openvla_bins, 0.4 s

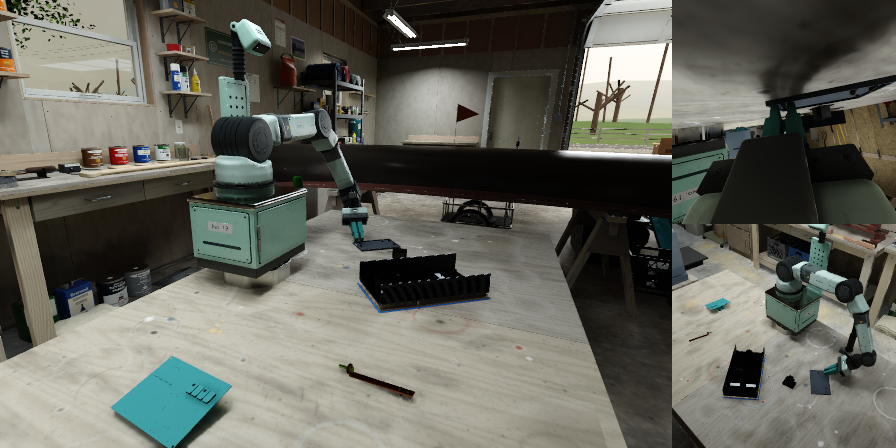R 83 50 1335, 13 81 -57, 98 -4 17, 10. Camera 418, 1 -97 -26

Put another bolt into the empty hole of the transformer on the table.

129 129 129 128 128 128 28
